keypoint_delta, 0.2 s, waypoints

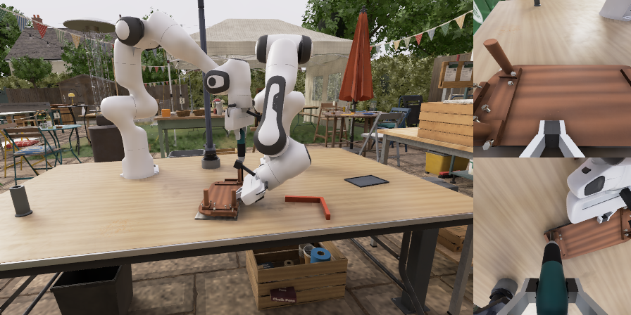R 12 160 973, 0 100 0, -43 0 -90, 31. L -10 346 812, -85 52 8, 9 0 100, 0. Camera 380, -1 25 97, 100 3 0

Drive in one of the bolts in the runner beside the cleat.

R499503500497501492505501509 L500505502501502505500502496
